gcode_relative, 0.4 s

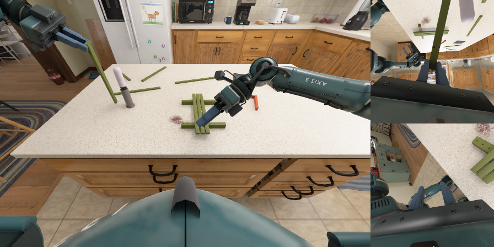R 389 -54 160, -26 72 -64, 67 -35 -66, 40. L 582 330 327, 7 -86 -51, 96 -8 26, 17. Base. Head 0 45. Camera 111 0 432, 71 0 -71, 0 -100 0

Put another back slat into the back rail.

T2 G91 G1 X-2.6 Y-54.4 Z3.3 A-18.4 B19.9 C0.7 S0.4
